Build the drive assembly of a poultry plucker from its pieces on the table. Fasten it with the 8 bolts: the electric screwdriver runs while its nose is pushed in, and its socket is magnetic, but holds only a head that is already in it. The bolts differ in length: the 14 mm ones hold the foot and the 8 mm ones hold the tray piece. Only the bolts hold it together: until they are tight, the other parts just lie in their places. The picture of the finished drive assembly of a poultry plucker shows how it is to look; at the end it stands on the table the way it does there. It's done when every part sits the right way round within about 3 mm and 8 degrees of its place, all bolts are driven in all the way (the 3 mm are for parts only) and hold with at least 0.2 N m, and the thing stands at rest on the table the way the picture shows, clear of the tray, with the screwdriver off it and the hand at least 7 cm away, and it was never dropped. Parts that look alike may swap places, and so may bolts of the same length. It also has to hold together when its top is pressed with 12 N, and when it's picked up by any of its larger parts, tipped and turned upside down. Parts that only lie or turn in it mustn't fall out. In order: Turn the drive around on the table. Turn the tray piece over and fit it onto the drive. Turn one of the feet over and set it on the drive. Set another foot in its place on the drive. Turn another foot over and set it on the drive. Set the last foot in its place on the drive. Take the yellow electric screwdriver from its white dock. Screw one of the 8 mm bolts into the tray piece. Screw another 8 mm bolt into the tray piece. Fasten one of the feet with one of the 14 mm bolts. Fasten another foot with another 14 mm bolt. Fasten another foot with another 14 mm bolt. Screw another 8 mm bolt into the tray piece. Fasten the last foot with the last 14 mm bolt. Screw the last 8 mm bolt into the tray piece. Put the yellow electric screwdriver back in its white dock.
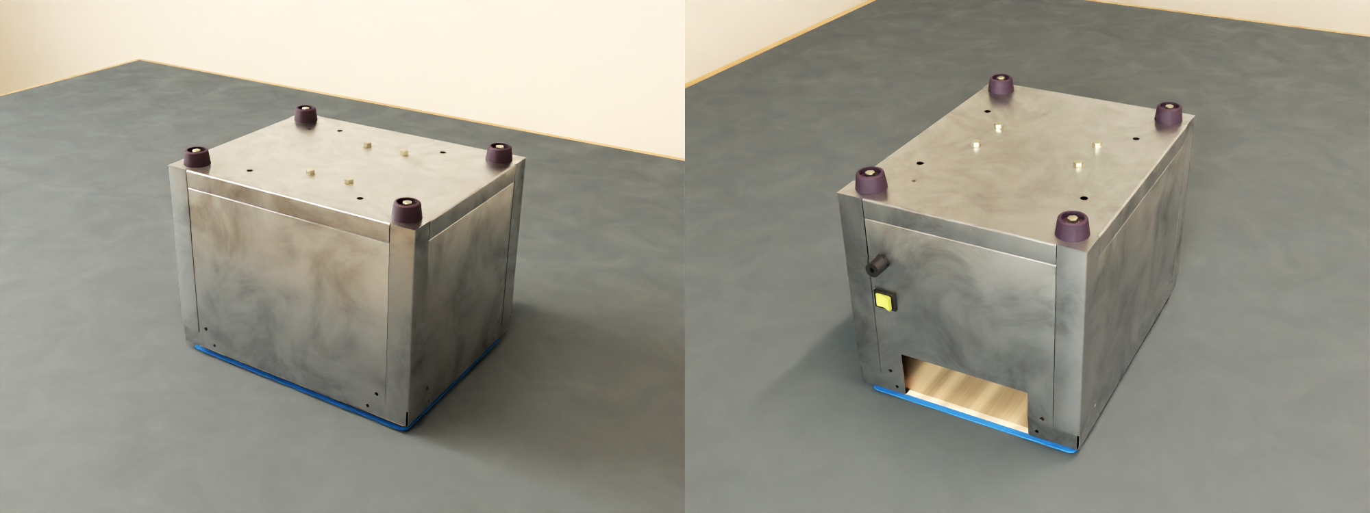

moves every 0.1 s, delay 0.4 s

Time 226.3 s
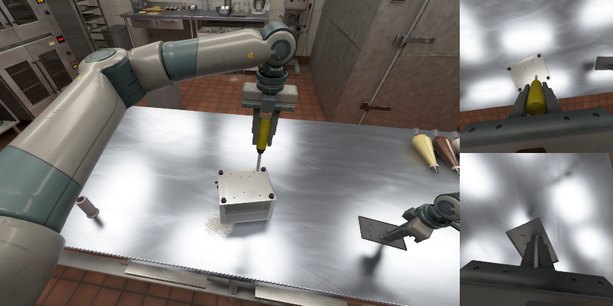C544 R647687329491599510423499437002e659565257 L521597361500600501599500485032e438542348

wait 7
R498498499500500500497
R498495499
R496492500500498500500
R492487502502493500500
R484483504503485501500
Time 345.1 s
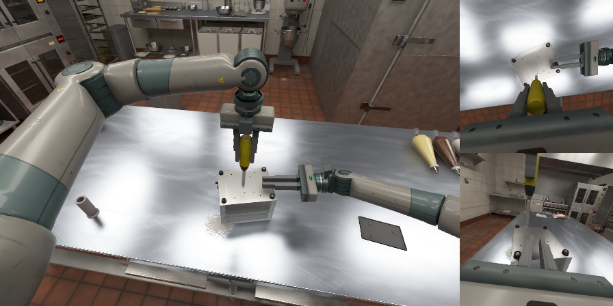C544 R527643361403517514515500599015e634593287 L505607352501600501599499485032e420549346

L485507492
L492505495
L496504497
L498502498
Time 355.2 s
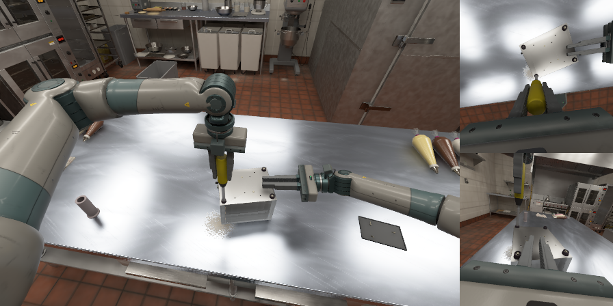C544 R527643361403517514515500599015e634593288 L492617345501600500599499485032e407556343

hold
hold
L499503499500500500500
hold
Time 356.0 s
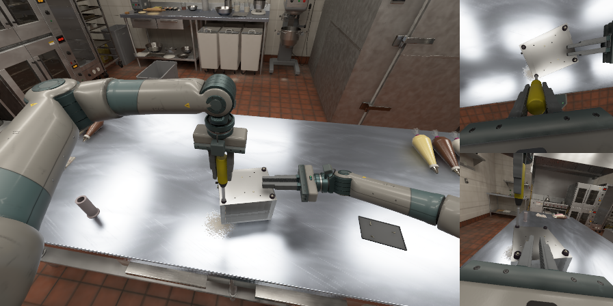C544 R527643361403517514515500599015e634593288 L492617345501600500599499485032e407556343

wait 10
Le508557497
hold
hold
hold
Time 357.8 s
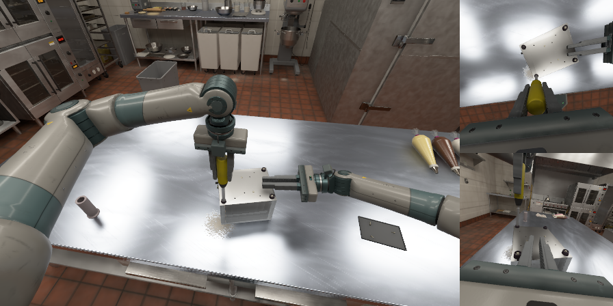C544 R527644361403517514515500599015e634594287 L492618345501600500599499486032e409569343

L499497499e498487501
Le498487501
L499502498e498489501
L499504498e498491500
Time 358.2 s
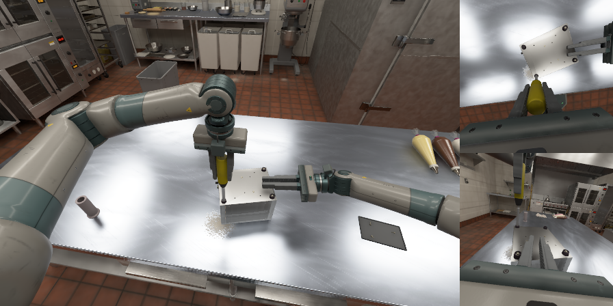C544 R527643361403517514515500599015e634593288 L492616345501600500599499486032e409568343

L499505498e498491500
Le498492500
L498505499
hold
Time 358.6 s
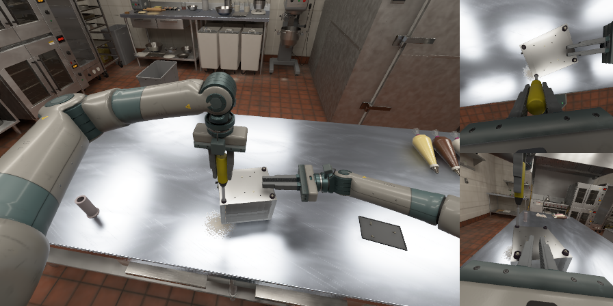C544 R527643361403517514515500599015e634593287 L492616345501600500599499486032e408563343

hold
hold
hold
hold
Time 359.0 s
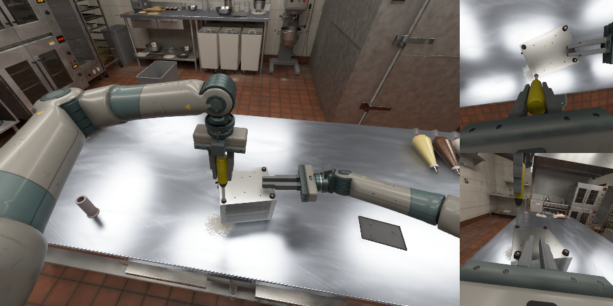C544 R527643361403517514515500599015e634593288 L492617345501600501599499486032e408561343

hold
hold
hold
hold
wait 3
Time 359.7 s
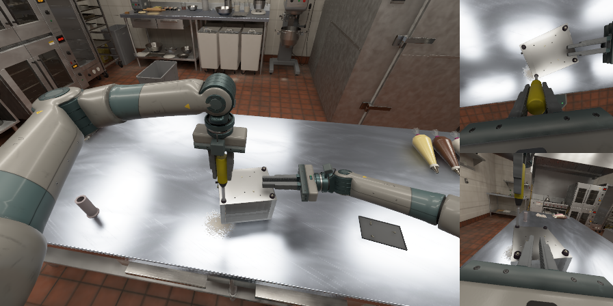C544 R527643361403517514515500599015e634593288 L492617345501600500599499486032e408561343

hold
hold
hold
hold
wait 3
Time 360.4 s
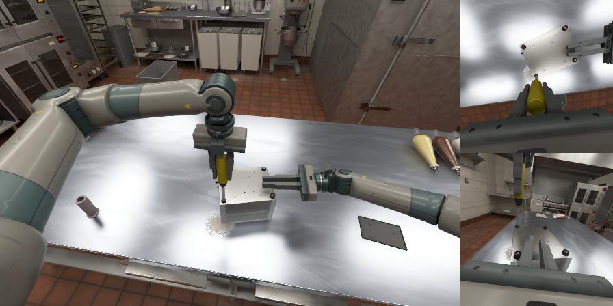C544 R527643361403517514515500599015e634593288 L492617345501600500599499486032e408561343

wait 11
R500499499
R505499498 L499502499
R511499497499500500500 L499500499
R523500496494501499500 L499497499
R535502494488502497500 L499493499
R546506491478503495500e517473493 L500487500
R553510487469505493500 L503480501
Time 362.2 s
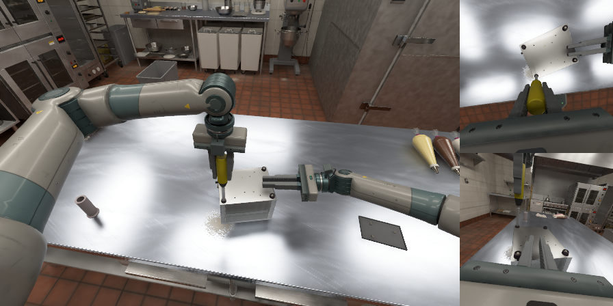C544 R528643361403517514514500599015e635593287 L492617345501600500599499486032e408560343

R556514486461508491500 L511472505
R558518485456510490500 L520471510
R558520486454513488500e508460503 L531473517
R557519486454515487500 L540474523e542471509
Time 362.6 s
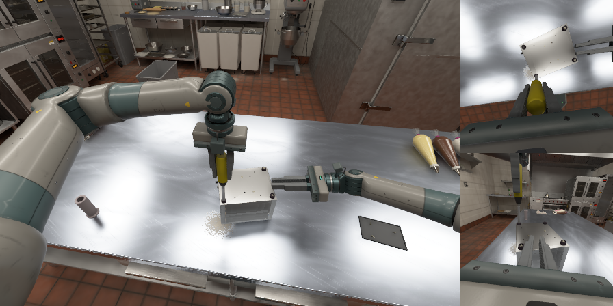C544 R540644359404523513517515597015e640586283 L492615345501600500599499486032e408559343

R557518486455518486500e505460504 L547475527e548466508
R556517485456520485500e507469500 L549477528501500500500
R555517484457523485500e509479493 L546479525e549479504
R554515484459525484500e510486488 L540480522
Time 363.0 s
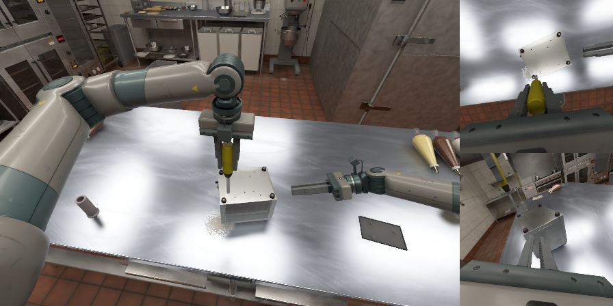C544 R558651355408539509532556577015e645573283 L499606349501600500599499486032e417553346

R554515484461528484500e510489486 L529483517
R553517485462530483500e509494486 L519490511
R553516487464532483500e508494487 L509494506
R552515489467534482500e507494489 L504496502
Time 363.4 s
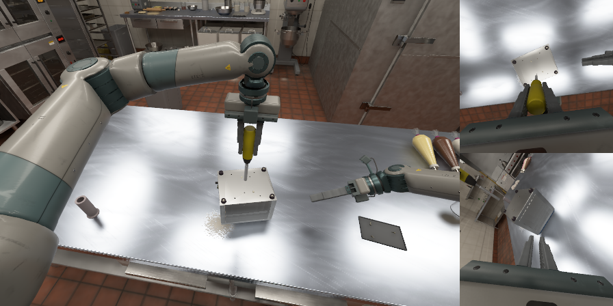C544 R576656350418557506555577533015e648564280 L514600358500600499599500486032e433544347

R553516489469536482500e506495490 L500497500
R553517489471538482500e505497491
R553517489473540482500e505498492
R552516490475541482500e504499492
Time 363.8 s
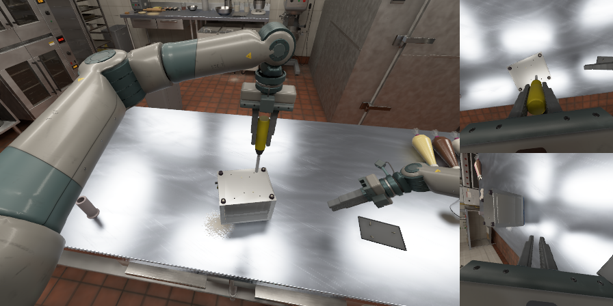C544 R594663346432573503571568480015e651562275 L521597362500600500599500486032e438543348

R552515489478542482500e504500492
R553513489480544482500e504501491
R553513488482545482500e504502491
R552512489485546481500e503502493
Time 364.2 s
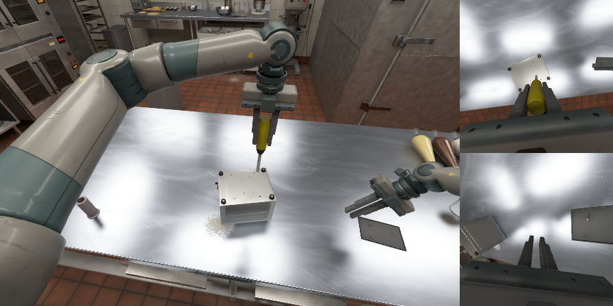C544 R612668343449586503562539433015e653561271 L521597362500600500599500486032e438543348

R552512489488547481500
R550512490490546482500e501503496
R545514491493542483500
R539515493494536486500e498509504
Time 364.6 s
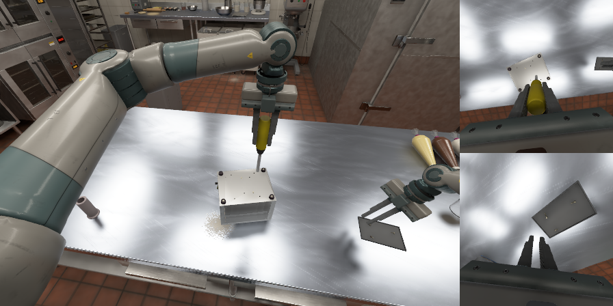C544 R629673339468595502527511404015e655561267 L521597362500600500599500486032e438543348

R528515494496526489500
R518515496497517493500e496514506
R509511497
R503508498
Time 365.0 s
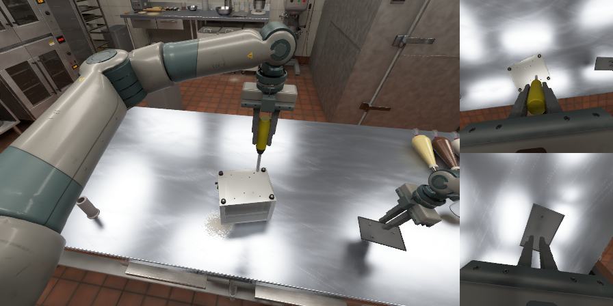C544 R645679337489599502478500402015e656562265 L521597362500600500599500486032e438543348

R500505498500501499500
hold
hold
hold
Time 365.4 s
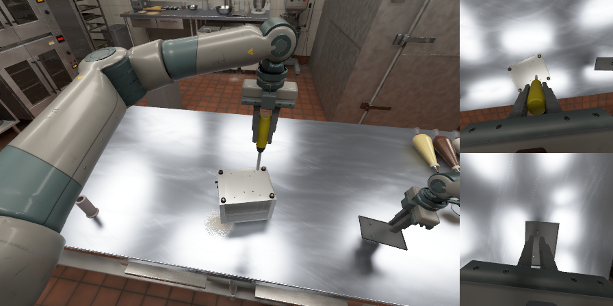C544 R651682335497600500460499408015e655564266 L521596362500600500599500486032e438542347

hold
hold
hold
R499498499
hold
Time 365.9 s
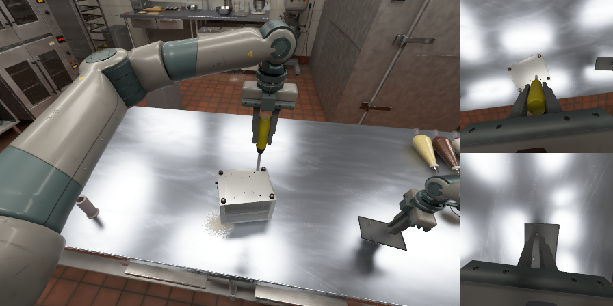C544 R652684335497600500460499408015e655565266 L521597362500600500599500486032e438543348

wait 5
R499499499500501500497
R499500499500502500507
R499501499500503499490
R499502499500503499497
R499503499501503499500
R499503499
R499503499
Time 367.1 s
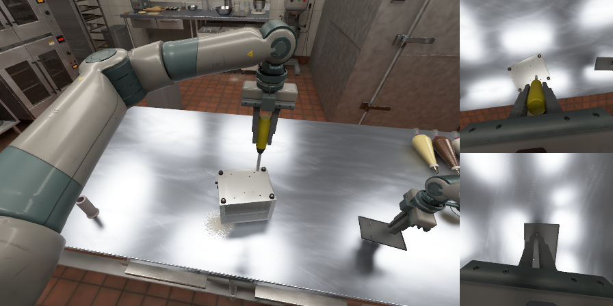C544 R652684335497600500458499409011e655565267 L521597362500600500599500486032e438543348

R499502499
R499502499
R499502499
hold
